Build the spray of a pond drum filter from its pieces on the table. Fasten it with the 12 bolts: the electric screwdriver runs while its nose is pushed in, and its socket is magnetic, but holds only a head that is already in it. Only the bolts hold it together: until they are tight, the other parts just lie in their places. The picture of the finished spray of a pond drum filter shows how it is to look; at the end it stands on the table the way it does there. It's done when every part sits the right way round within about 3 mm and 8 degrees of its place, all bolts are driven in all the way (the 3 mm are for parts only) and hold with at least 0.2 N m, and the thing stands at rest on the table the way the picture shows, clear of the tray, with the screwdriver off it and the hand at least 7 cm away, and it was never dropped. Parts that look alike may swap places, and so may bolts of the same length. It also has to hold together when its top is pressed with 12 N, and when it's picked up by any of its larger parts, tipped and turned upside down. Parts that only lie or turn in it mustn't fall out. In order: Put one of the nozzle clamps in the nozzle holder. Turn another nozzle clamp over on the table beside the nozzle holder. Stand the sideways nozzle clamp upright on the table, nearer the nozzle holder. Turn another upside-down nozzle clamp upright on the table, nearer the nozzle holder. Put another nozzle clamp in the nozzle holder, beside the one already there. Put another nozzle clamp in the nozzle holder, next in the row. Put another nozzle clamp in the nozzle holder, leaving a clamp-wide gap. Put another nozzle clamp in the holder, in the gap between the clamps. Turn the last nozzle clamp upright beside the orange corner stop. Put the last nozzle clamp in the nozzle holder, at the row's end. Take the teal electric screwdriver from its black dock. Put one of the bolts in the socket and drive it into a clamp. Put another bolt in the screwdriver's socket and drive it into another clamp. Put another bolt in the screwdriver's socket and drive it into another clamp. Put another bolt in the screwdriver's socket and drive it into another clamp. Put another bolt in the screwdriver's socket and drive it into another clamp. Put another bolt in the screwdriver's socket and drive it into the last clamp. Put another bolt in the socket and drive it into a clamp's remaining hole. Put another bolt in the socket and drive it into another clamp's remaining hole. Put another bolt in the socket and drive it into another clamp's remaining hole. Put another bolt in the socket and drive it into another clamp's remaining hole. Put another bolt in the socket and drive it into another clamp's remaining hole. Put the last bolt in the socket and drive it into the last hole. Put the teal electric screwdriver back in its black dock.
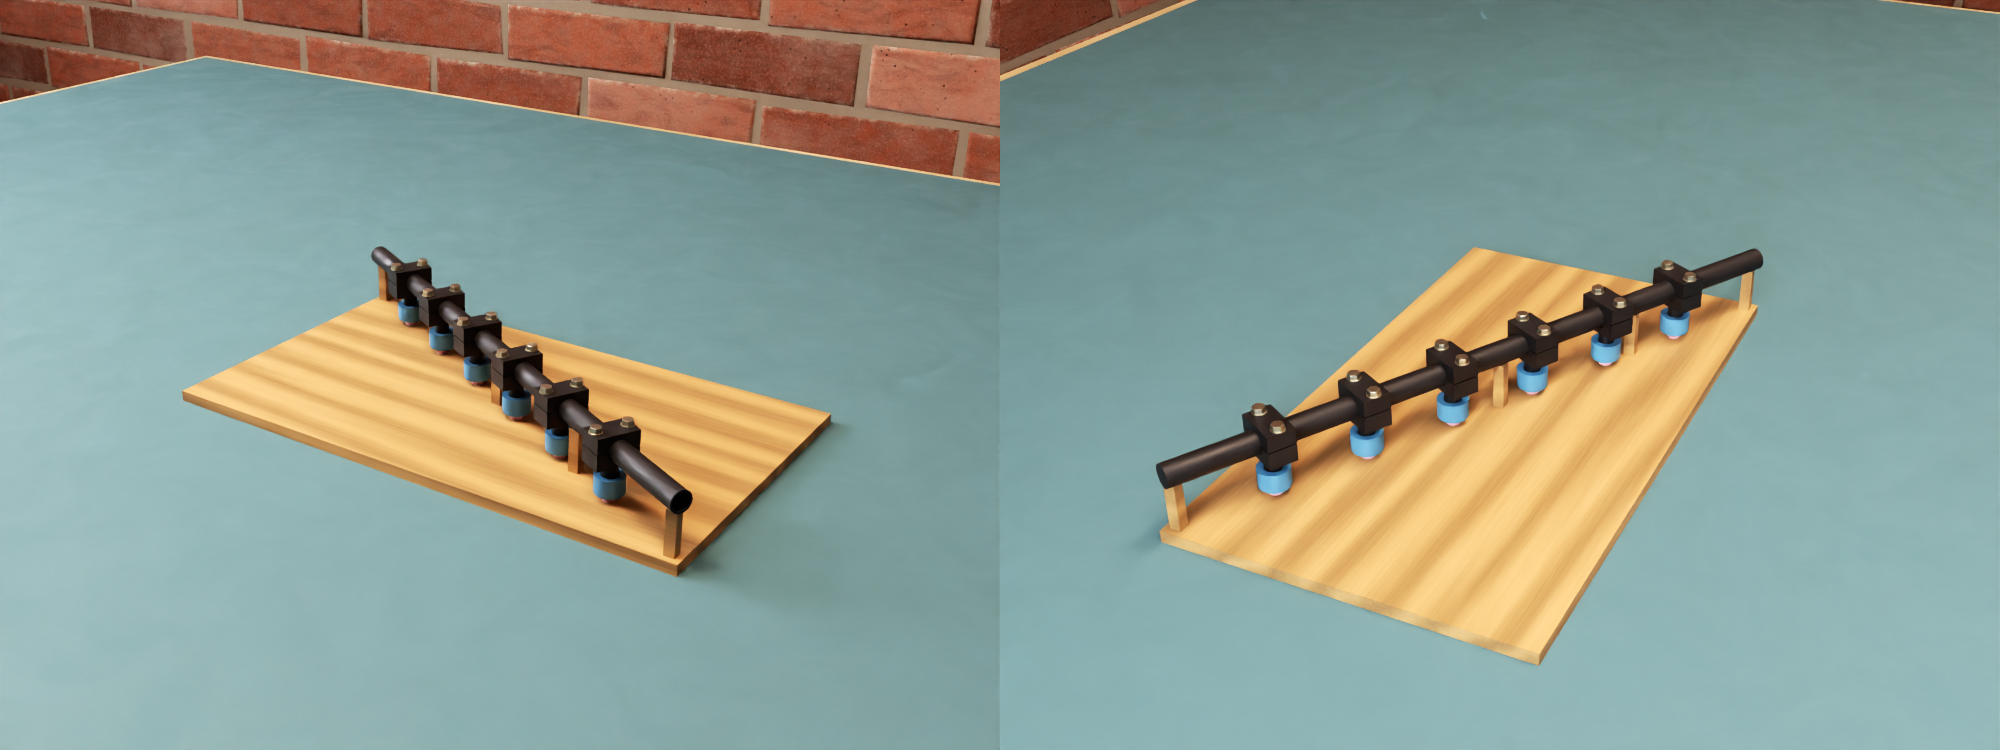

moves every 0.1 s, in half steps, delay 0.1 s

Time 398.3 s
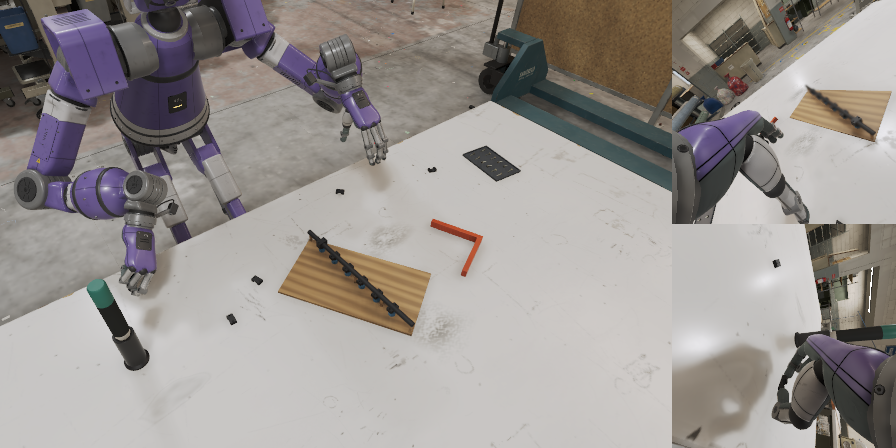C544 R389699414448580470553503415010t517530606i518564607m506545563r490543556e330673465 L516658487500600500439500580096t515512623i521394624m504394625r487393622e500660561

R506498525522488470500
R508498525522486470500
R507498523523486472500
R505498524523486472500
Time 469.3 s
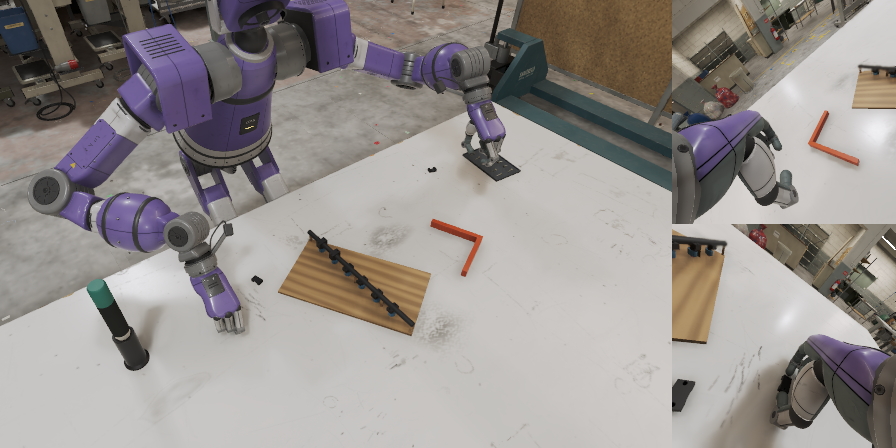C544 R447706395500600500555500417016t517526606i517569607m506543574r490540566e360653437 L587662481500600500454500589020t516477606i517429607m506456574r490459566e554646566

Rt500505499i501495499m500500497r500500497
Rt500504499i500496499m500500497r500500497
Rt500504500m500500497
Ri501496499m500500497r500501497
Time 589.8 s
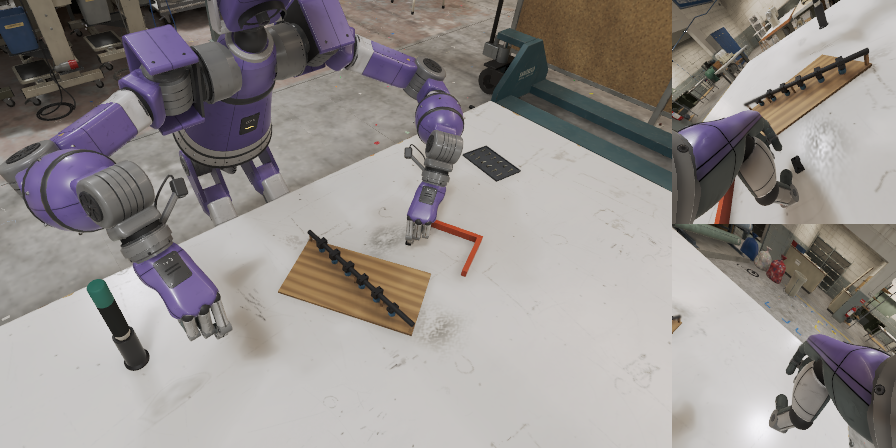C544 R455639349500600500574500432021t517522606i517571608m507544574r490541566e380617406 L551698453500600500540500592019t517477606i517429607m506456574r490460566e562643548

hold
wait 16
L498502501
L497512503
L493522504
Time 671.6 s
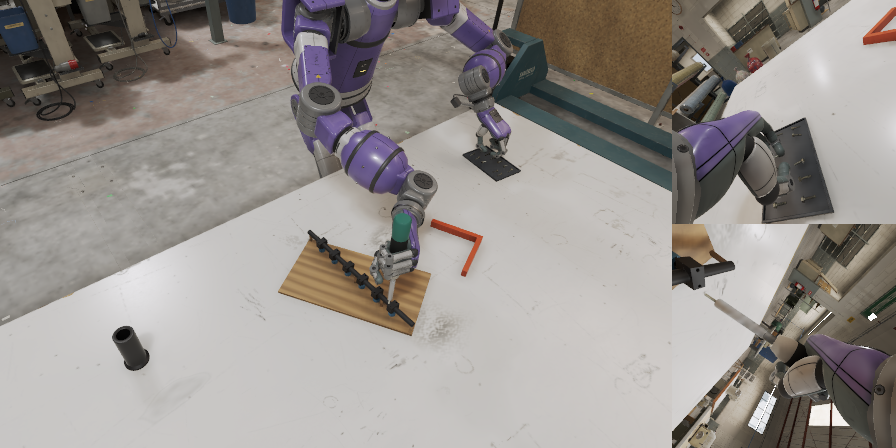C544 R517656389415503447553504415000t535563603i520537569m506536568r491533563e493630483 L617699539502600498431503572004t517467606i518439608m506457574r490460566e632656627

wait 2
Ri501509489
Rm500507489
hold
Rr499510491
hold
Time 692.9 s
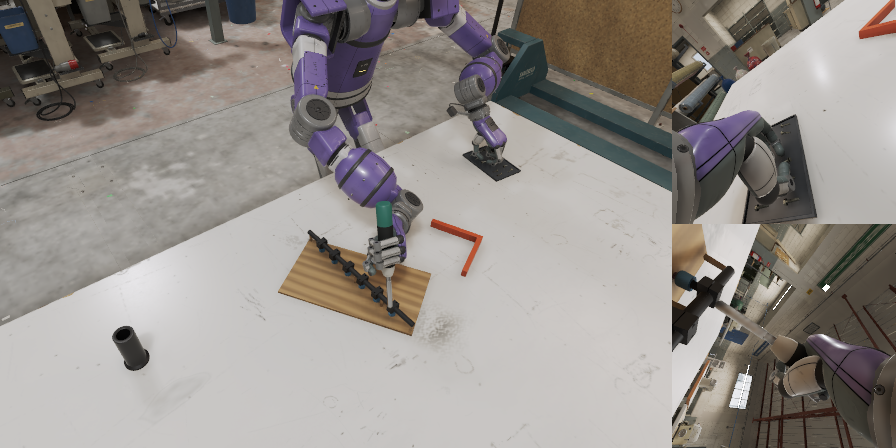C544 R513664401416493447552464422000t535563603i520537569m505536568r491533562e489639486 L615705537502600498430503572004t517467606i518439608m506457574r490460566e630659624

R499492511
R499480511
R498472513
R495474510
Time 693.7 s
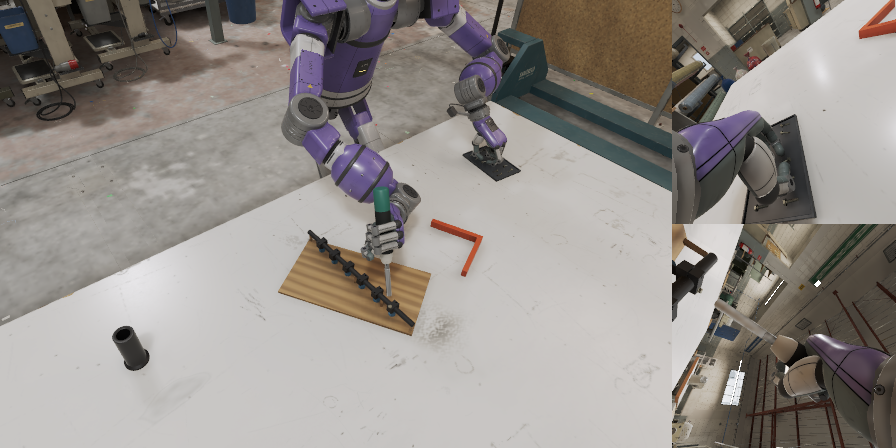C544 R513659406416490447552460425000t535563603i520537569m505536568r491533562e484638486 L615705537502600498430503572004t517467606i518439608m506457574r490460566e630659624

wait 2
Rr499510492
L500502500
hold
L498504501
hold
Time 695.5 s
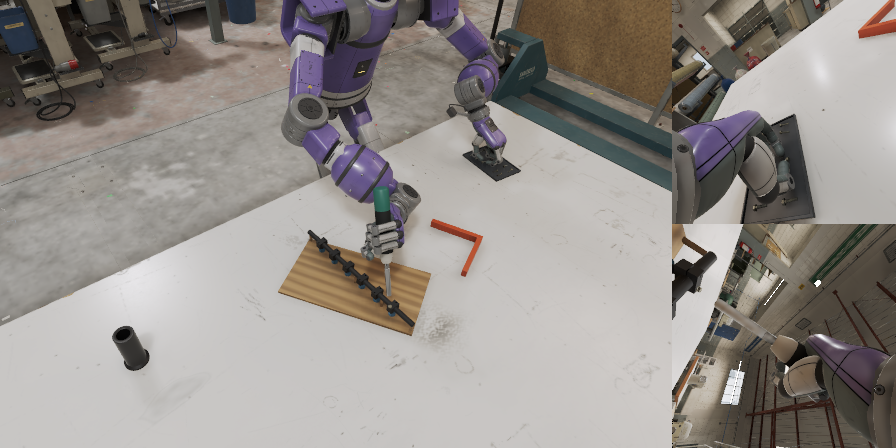C544 R513658406416489447552460425000t535563603i520537569m505536568r491533562e484638485 L614705536502600498430503572001t518464605i518441607m506457573r490460565e627663625

Lt500497499i500503499m500500497r500500497
Lt500500501i500501500m500500497r500500497
Lt499499500i500502500m500500497r500500497
Li500501500m500500497r500499497
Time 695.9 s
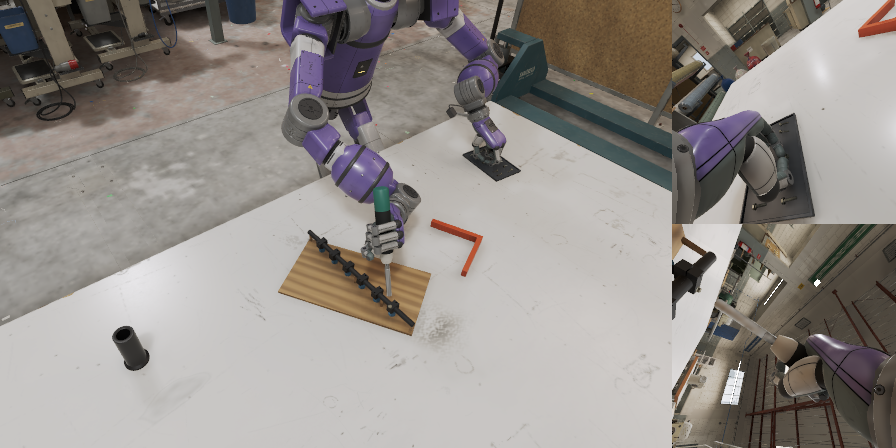C544 R513658406416489447552460425000t535563603i520537569m505536568r491533562e484638486 L614706537502600498430503572000t518461604i519444606m506457569r490460561e627663625

Lt500498500i500502500m500500497r500499497
L499502502t500497499i500503499m500500497
Rr500510492 Lr500499498
Lt500497499m500499498
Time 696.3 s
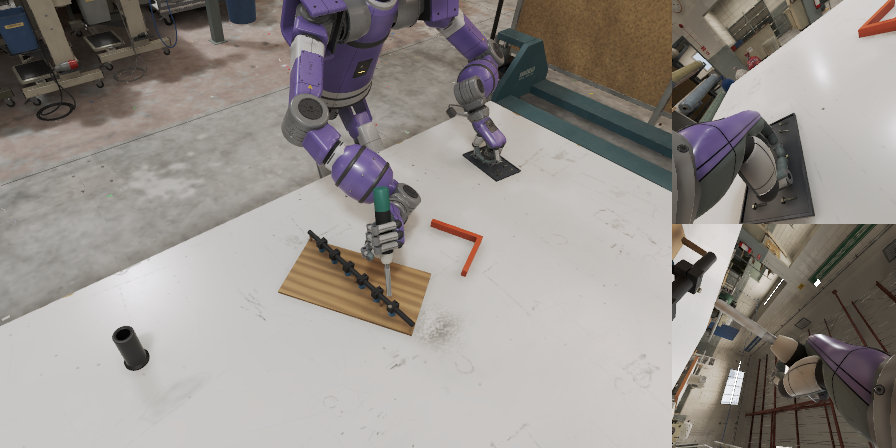C544 R513659406416489447552460425000t535563603i520537569m505536568r491533562e484638486 L614706537502600498430503572000t518460604i519446606m506457565r490459557e627663625

Lr500499499
Lm500499499r500499499
hold
hold
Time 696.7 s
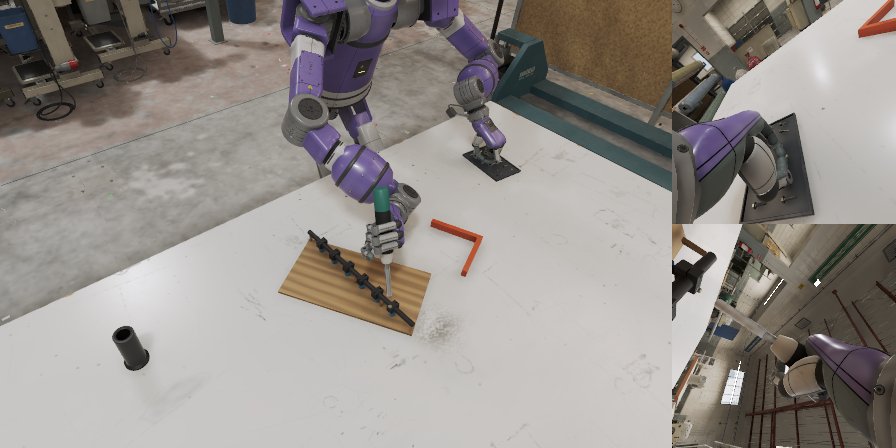C544 R513659406416489447552460425000t535563603i520537569m505536568r491533562e484638486 L614706537502600498430503572000t518459604i519446606m506455563r490457556e627663626

hold
Rr499510491
L500496500
L500492500
Rm500507489 L500486500
L501482502i501504499
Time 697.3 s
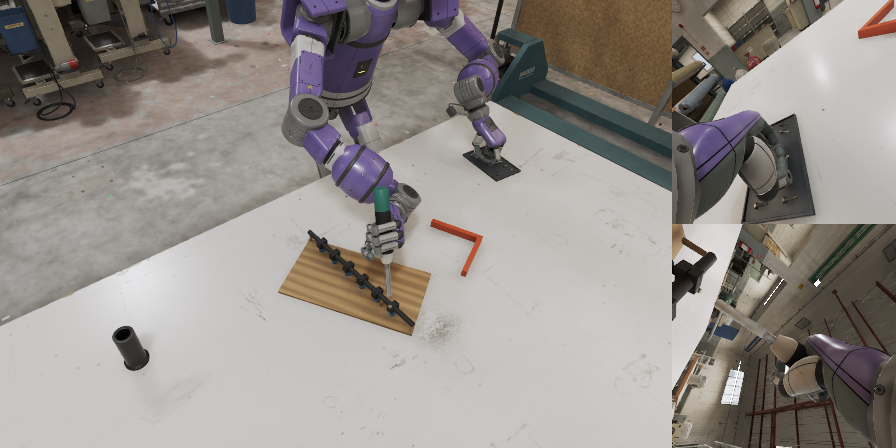C544 R513659406416489447552460425000t535563603i520537569m505536568r491533562e484638486 L614705537502600498430503572000t518459604i519446606m506455563r490457556e627663625

R500498500 L500480500
L500482500t501497499
L500490500t500496499
Rr498510492 Li500504498
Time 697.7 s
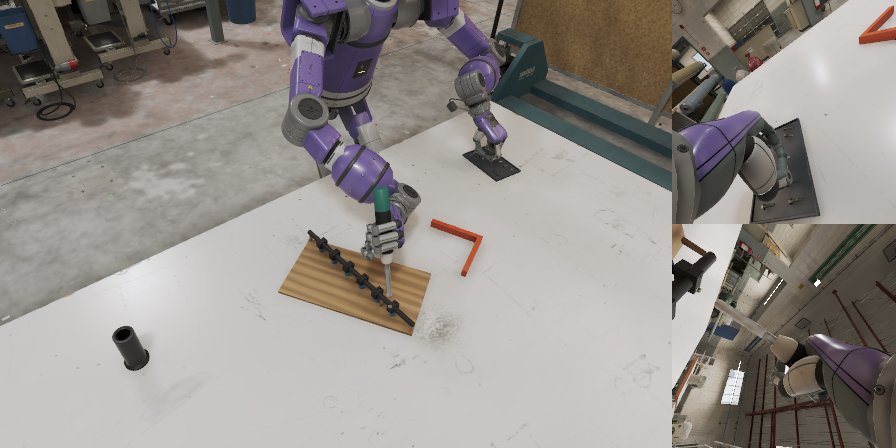C544 R513658406416489447552460425000t535563603i520537569m505536568r491533562e484638485 L614701537502600498430503572000t518459605i520446607m506455563r490457556e627662625

hold
Lt501496498
hold
hold
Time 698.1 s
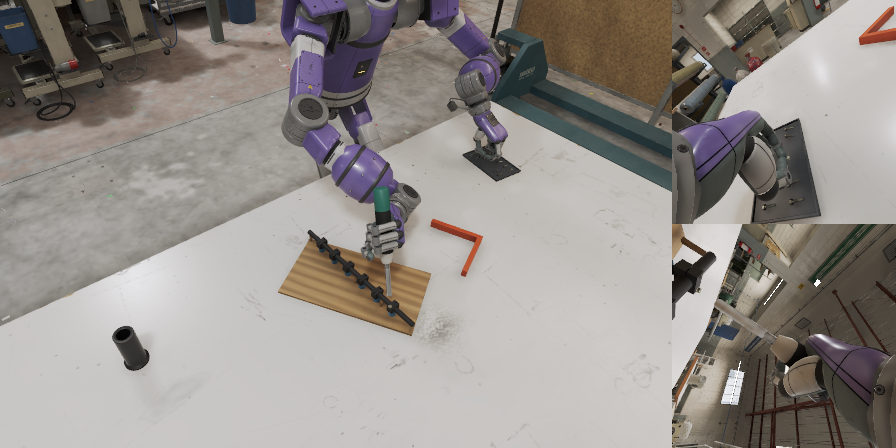C544 R513658406416489447552460425000t535563603i520537569m505536568r490533562e484638485 L614701537502600498430503572000t517459605i519446607m506455563r490457556e628662625

hold
Rr500510492
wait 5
R502500501501500498500 L500498500
R507500504503498497500 L500494500
R517502509506494492500r499510491 L499492498499500502500
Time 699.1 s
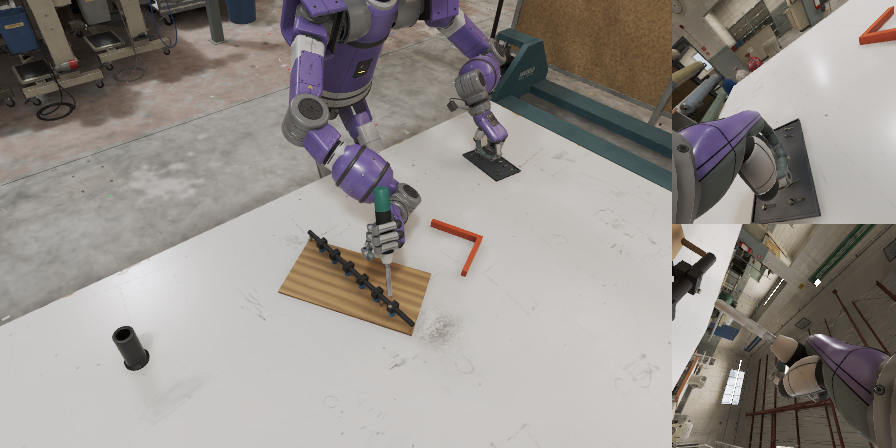C544 R513659406416490447552460425000t535563603i520537569m505536568r491533562e485638486 L614701537502600498430503572000t518459605i519446607m506455563r490457556e628662625

R526502515511490488500e495488497 L498492494498502507500
R536504522514486483500 L498492492497502511500
R546506526517482480500 L499490490495502516500
R551510530520480477500 L496494487494504521500
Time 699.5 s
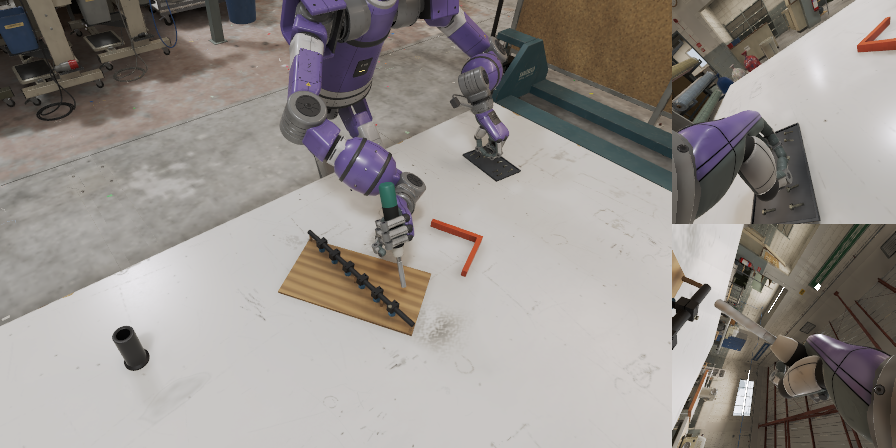C544 R520660409420502440555461426000t535563603i520537569m505536568r491533562e483636485 L614699536496600496431500572000t518459605i519446607m506455563r490457556e628661625

R553508530520480475500 L495498485491504524500
R554508532520480475500e494494495 L494500481491504526500
R556510533521480475500 L495500478489504526500
R554510534521480475500 L494500475489504526500
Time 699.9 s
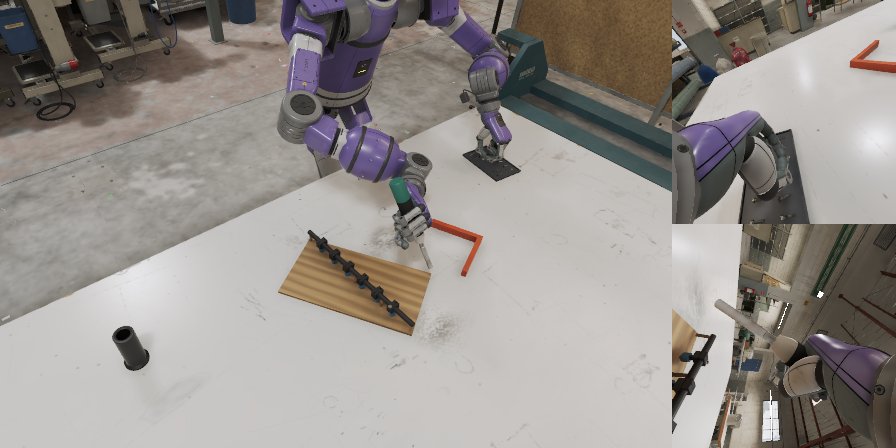C544 R531663415432523431559461429000t535563603i520537569m505536568r491533562e481636485 L612698532478597491434492575000t518459605i519446607m506455563r490457556e629659626

R553510536521478475500 L493500471489504526500
R551516543520478477500 L488500462489504526500
R547522550520480477500e494502502 L484500455489504526500
R545528559520480477500m500507490 L482500447490504528500
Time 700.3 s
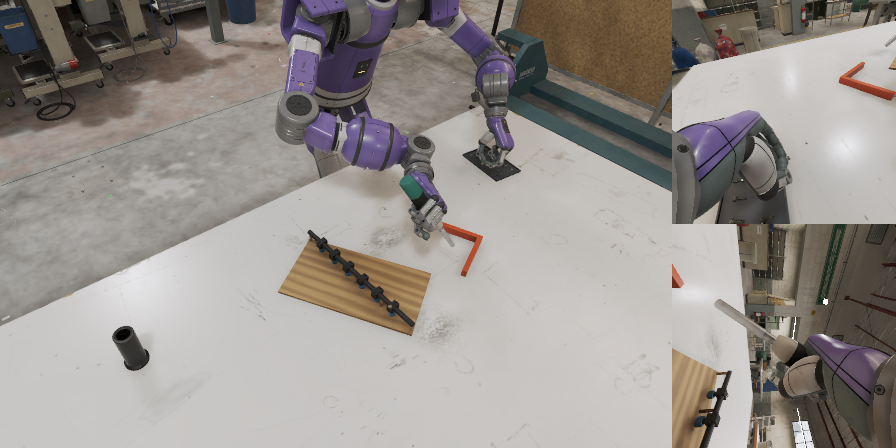C544 R543668423449544426563461433000t535563603i520537569m505536568r491533562e480636485 L609698524460590485439486578000t518459605i519446607m506455563r490457556e629660625

R541532567518482478500 L481500445491504526500
R540538576518482478500 L478500442491504526500
R538538576519482480500e496520507 L479502444491504524500
R539540578519482480500 L480506450492504521500
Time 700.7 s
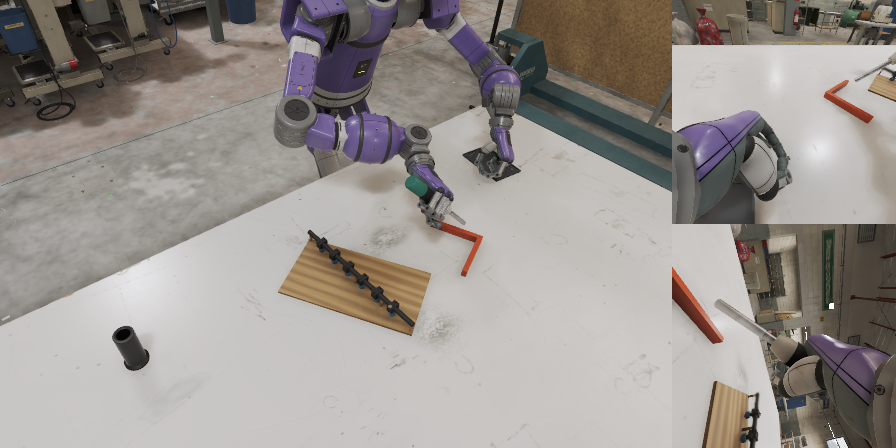C544 R553676438467560428565459436000t535563603i520537569m505536568r491533562e478639487 L604698512443580481444479580000t518459605i519446607m506455563r490457556e627665617

R537542581519482480500 L483510457493502519500
R537542579519482480500 L489512470493502512500
R539542578519480480500e502524512 L492514481496502507500
R538540576517482480500 L497512490497500505500
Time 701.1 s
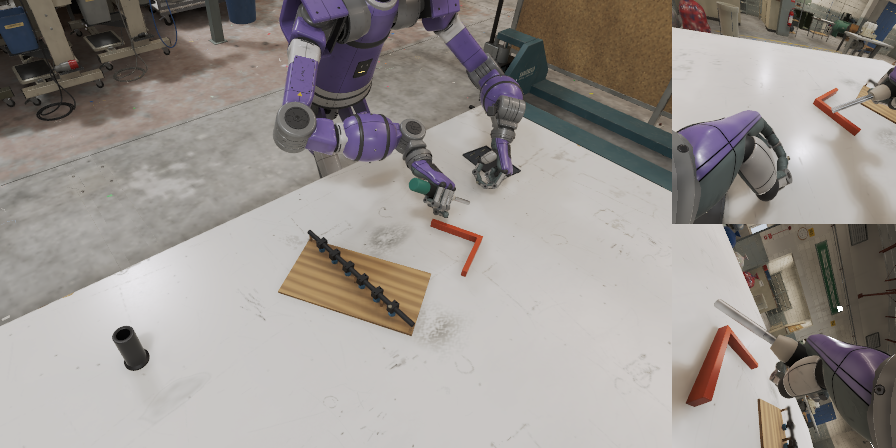C544 R561685454486573433568458440000t535563603i520537569m505536568r491533562e478645489 L600700504433571479449477583000t518459605i519446607m506455563r490457556e624668610

R536540570515484481500 L499510496
R533536561514486485500 L500506500
R531536553513488488500r498510492e514522510
R524528539508494491500 Li501505497
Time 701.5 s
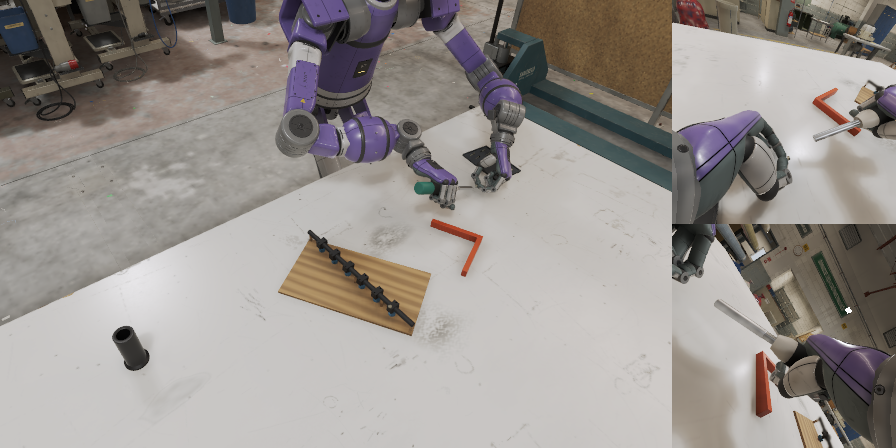C544 R570694469503580440569455443000t535563603i520537569m505536568r491533562e479651492 L600701503432570479449476583000t518459605i519446607m506455563r490457556e623669609

R521524527505496494500
R515514516r499510492
R509510508
R505504503501500502500
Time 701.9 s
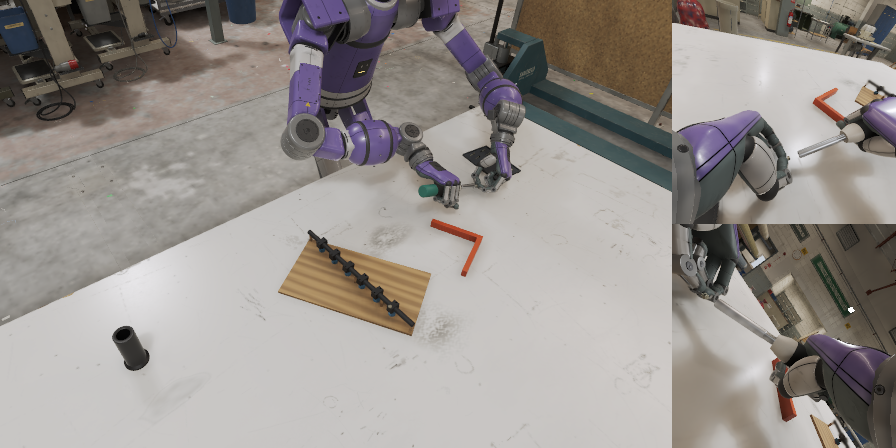C544 R574699474507582443569454444000t535563603i520537569m505536568r490533562e482655494 L600701503432570479449476583000t518459605i519446607m506455563r490457556e623669609

hold
hold
Rr500510492
hold
hold
hold
hold
hold
hold
Rr499510491
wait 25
Rr498510492
hold
hold
Lt500497499
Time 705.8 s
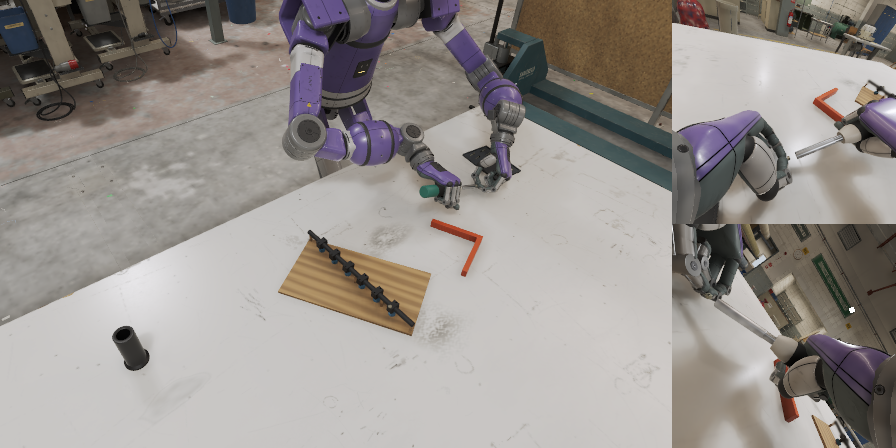C544 R574699474507582443569455444000t535563603i520537569m505536568r490533562e483655494 L600701503432570479449476583000t518459605i519446607m506455563r490457556e623669609

Rr499510492
hold
hold
hold
Rr500510491
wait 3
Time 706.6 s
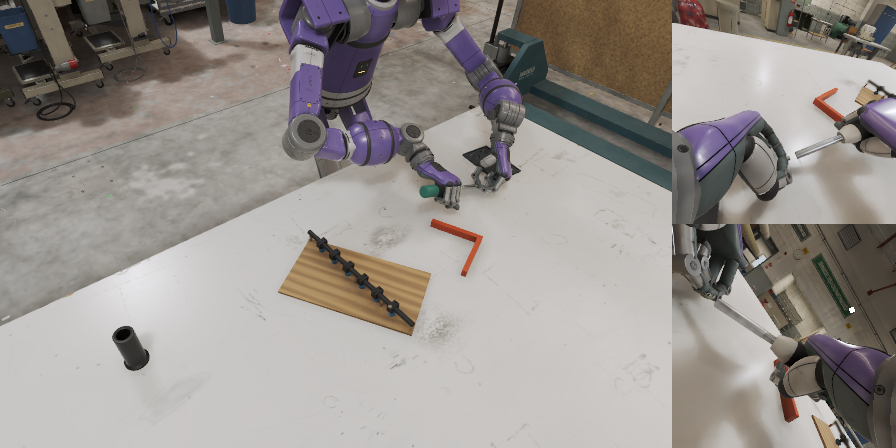C544 R574699474507582443569455444000t535563603i520537569m505536568r491533562e483655494 L600701503432570479449476583000t518459606i519447607m506455563r490457556e623669609

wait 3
Rr499510492 L500498500
L497496497i501504497
L491494492t500498499
L489496493i501503497r500500501
L492496494m500500501
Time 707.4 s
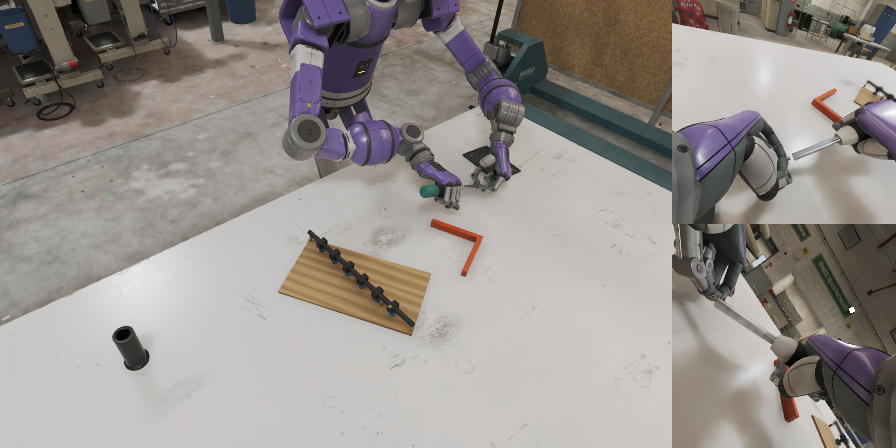C544 R574699474507582443569455444000t535563603i520537569m505536568r491533562e483655494 L599701502432570479449476583000t518459606i519447607m506455563r490457556e622670609

Lr500501502
Ri502509488 L498498499t500499500i500503498m500500502
R501500502 L498498499
L498498499
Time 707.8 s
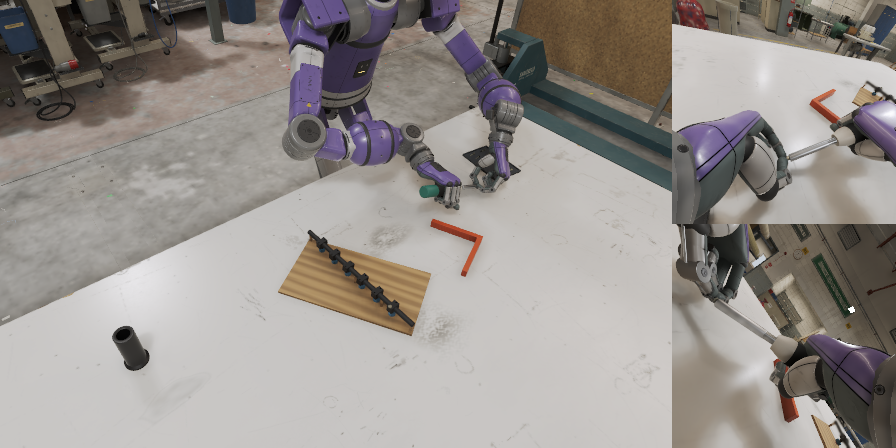C544 R574699474507582443569455443000t535563603i520537569m505536568r491533562e483655494 L598700502432570479449476583000t517459605i519446607m506455565r490458558e622670608

L498500499501500498500r500500501
hold
Lm500500501
Ri501509488 L498498499503500497500
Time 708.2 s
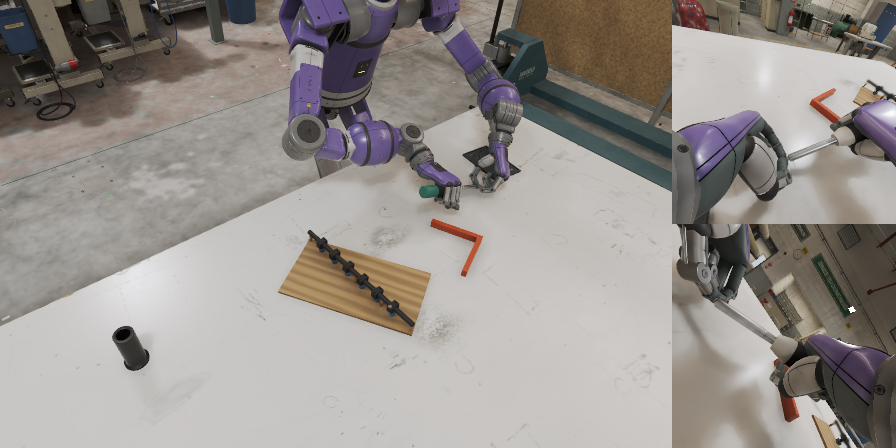C544 R574699474507582443569455443000t535563603i520537569m505536568r491533562e483655494 L598700502433571479449476583000t517459606i519446607m506455565r490458558e622670607

L498498499506502492500
L498496499508504485500
L499496498511506482500
L500496500512504484500e510486478
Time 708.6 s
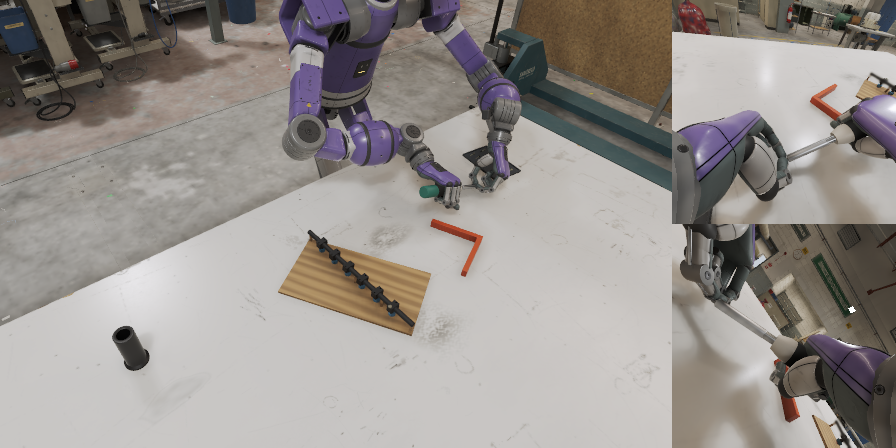C544 R574699474507582443569455443000t535563603i520537569m505536568r491533562e483655494 L598700502438577484449476582000t517459606i519446607m506455566r490458559e623669605

L500498500507502489500
hold
hold
hold
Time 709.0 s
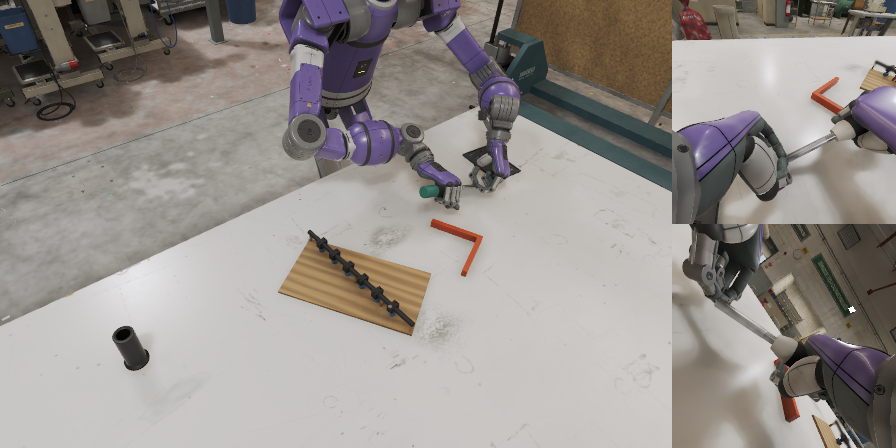C544 R574699474507582443569455443000t535563603i520537569m505536568r491533562e483655494 L598700502443581488448476582000t517459606i519446607m506455566r490458559e624667602

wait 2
L500498500
hold
L499498498
hold
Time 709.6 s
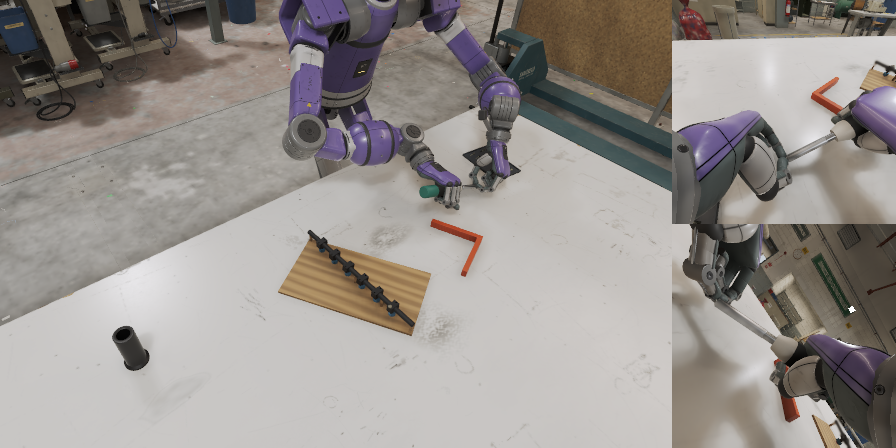C544 R574699474507582443569455443000t535563603i520537569m505536568r491533562e483655494 L598700502443581488448476582000t517459606i519446607m506455566r490458559e624667602

hold
hold
Lt501497499
Lt501497498
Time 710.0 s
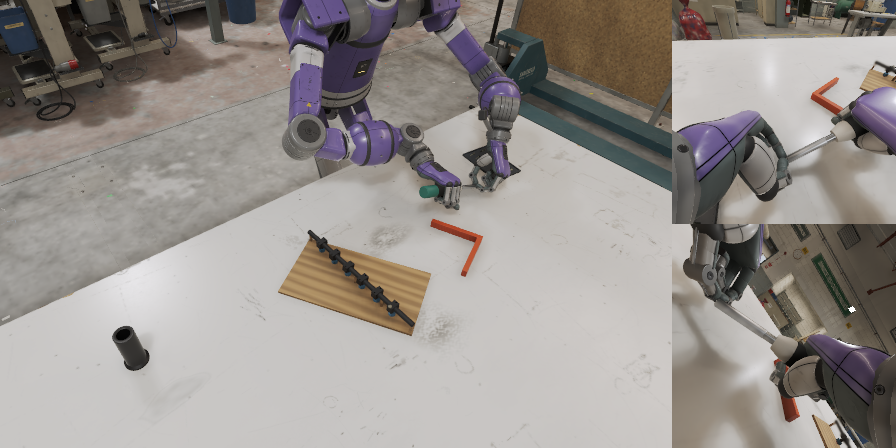C544 R574699474507582443569455443000t535563603i520537569m505536568r491533562e483655494 L598700502443581488448476582000t517460606i519447607m506455566r490458559e624667602

Li500501500
L498498501502500499500t501495497i501503499
L496498499505500494500t501494496i501504498m500500499r500500499
L493496498506500492500t501494497i501505498m500500498r500499498
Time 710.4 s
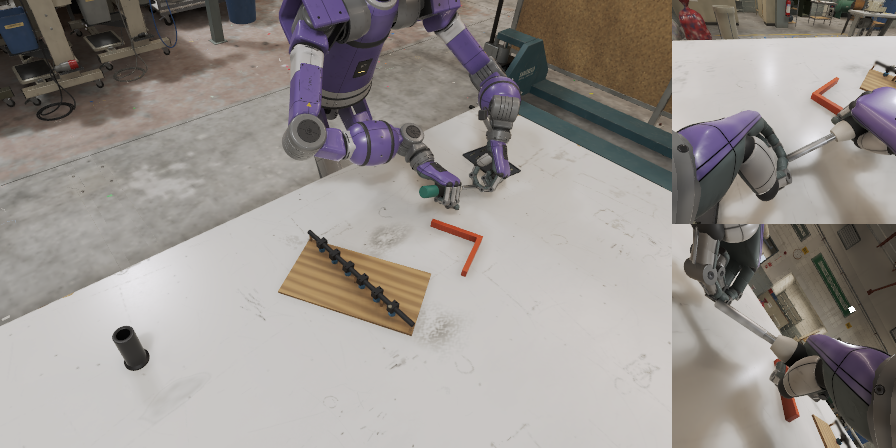C544 R574699474507582443569455443000t535563603i520537569m505536568r491533562e483655494 L598700502443581488448476582000t517459606i519448606m506455566r490458559e624667602

Ri501509488 L493494496t501496498i500503499
Rr499510491 L490494495
L489494493t501495497i501504498
L489494493t501494497i501505498
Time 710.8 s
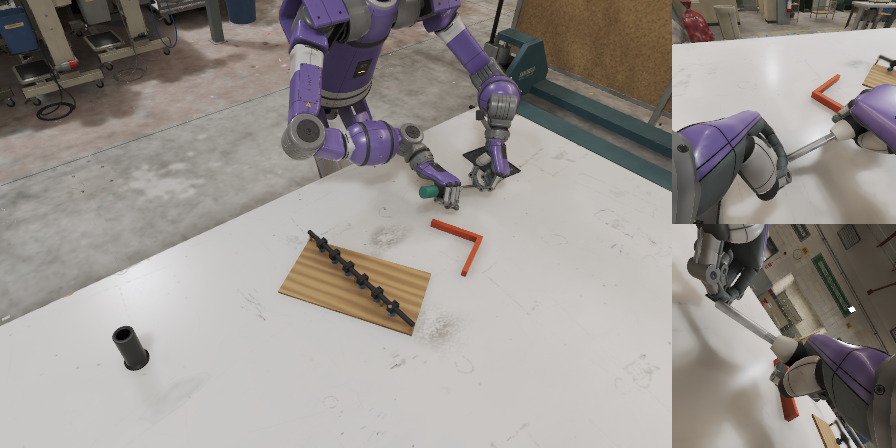C544 R574699474507582443569455443000t535563603i520537569m505536568r491533562e482655494 L598699502446584491447475581000t517458606i519448607m507455564r490457557e624667600

Rm500507489 L489494493m500500499
L490494495
R504498505499500502500 Li501506497r500500499
R504500505 L491498497
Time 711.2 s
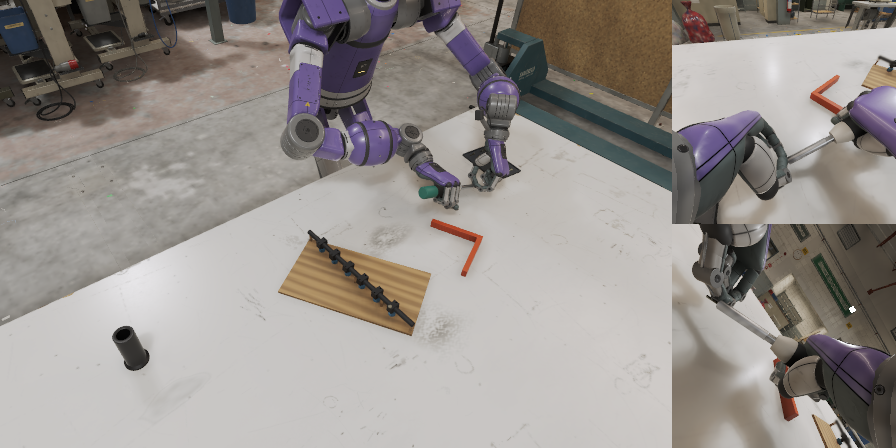C544 R574699474508582443569455444000t535563603i520537569m505536568r491533562e482655494 L597699501446584491447475581000t517458606i519448607m507455563r490457557e623667599

hold
L491498497
hold
L496498499t501496498i501504498
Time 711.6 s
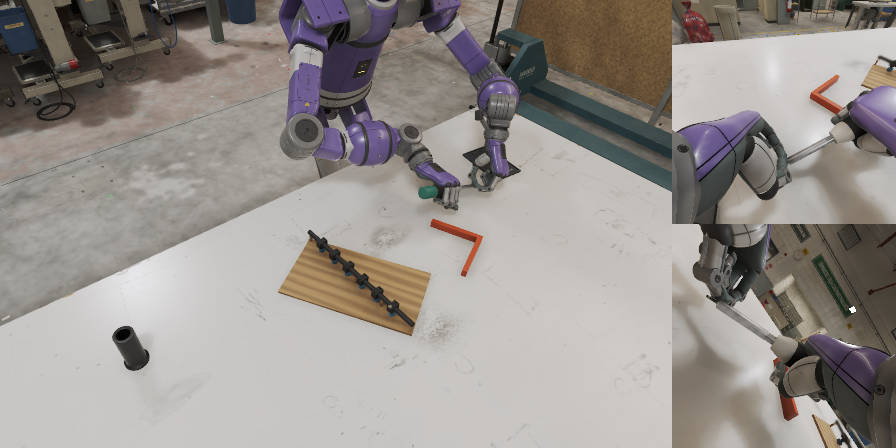C544 R574699474508582443569455444000t535563603i520537569m505536568r491533562e481655494 L597699501446584491447475581000t517458606i519448607m507455563r490457556e623667599

L501502504
R506498505 L504504505t500497499i500503499
R505498503 L504506505m500500501r500500501
R502498501 L506506506t502498499i500502499m500500502r500501502
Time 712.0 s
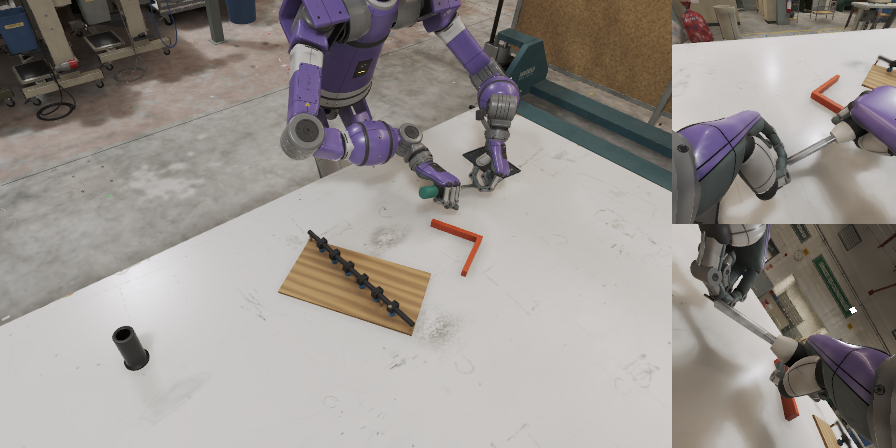C544 R574699474508582443570455444000t535563603i520537569m505536568r491533562e482655494 L598699501446584490447475581000t516458606i520448607m507455563r490457556e624667600

L508508506
R500496500 L509508508m500500502r500501502
Rr499510492 L509506508i500502499m500500502
R500498500 L498498499r500500502
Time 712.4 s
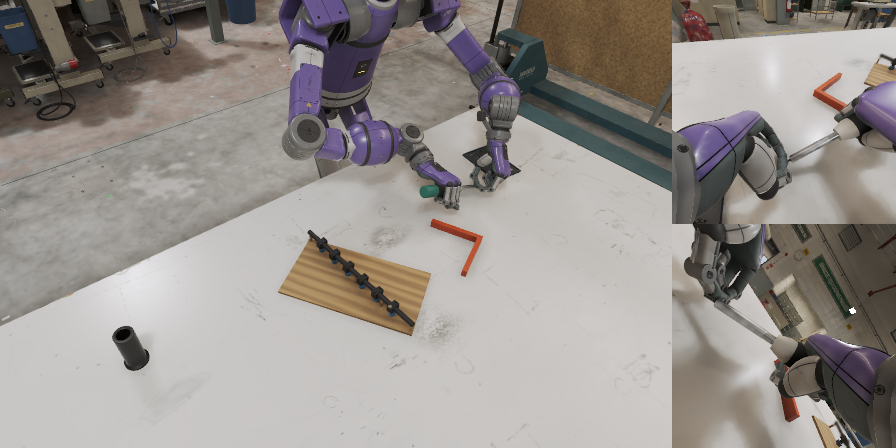C544 R574699474507582443570455444000t535563603i520537569m505536568r491533562e483655494 L599701503446584491447475581000t517458606i519448607m507456565r490458558e624667601

L494498495r500500501
Lm500500501
hold
hold
